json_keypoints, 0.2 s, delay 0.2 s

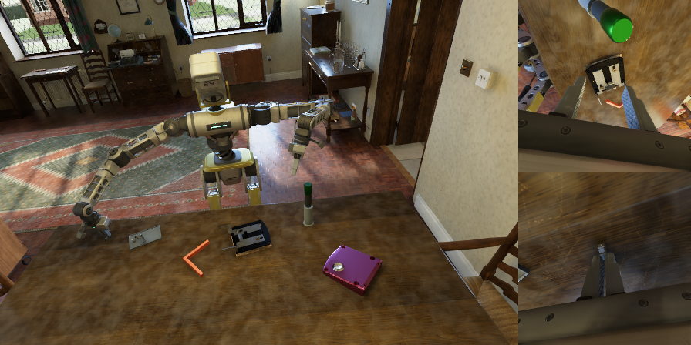R 301 -628 17, -20 4 -98, -17 -99 0, 5. L 395 294 283, 25 -33 -91, 89 -28 35, 52. Base. Camera 1391 94 987, -82 4 -57, 13 99 -11
{"right": {"points": [325.6, -632.2, 134.4, 303.4, -615.7, 16.9, 299.2, -640.3, 16.9]}, "left": {"points": [365.7, 334.0, 392.4, 427.4, 283.9, 295.6, 363.4, 304.3, 270.8]}, "base": [0.0, 0.0, 0.000]}

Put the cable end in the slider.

{"right": {"points": [325.6, -631.2, 146.5, 303.0, -617.2, 29.1, 299.7, -636.9, 29.1]}}
